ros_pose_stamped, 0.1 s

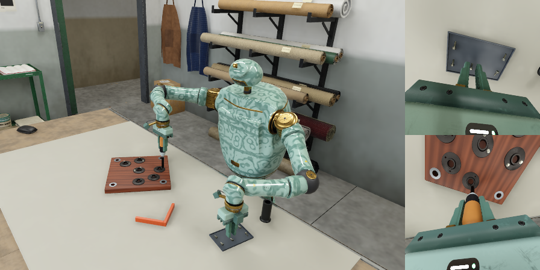R 467 -229 146, 2 0 -100, 1 -100 0, 31. L 541 343 34, -1 0 -100, -98 18 1, 15. Base. Camera 1249 939 863, -61 -68 -42, -75 66 4
right_pose: {position: {x: 0.4666, y: -0.2287, z: 0.1464}, orientation: {x: -1.000, y: -0.003, z: -0.008, w: 0.001}}
right_gripper: {position: 0.0311}
left_pose: {position: {x: 0.5407, y: 0.3427, z: 0.0343}, orientation: {x: 0.642, y: -0.767, z: -0.003, w: 0.001}}
left_gripper: {position: 0.0146}
base: {forward: 0.0000, left: 0.0000, turn_left: 0.000}

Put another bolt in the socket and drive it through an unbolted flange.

right_pose: {position: {x: 0.4662, y: -0.2290, z: 0.1419}, orientation: {x: -1.000, y: -0.003, z: -0.005, w: 0.000}}
right_gripper: {position: 0.0003}
left_pose: {position: {x: 0.5412, y: 0.3428, z: 0.0307}, orientation: {x: 0.642, y: -0.767, z: -0.003, w: 0.002}}
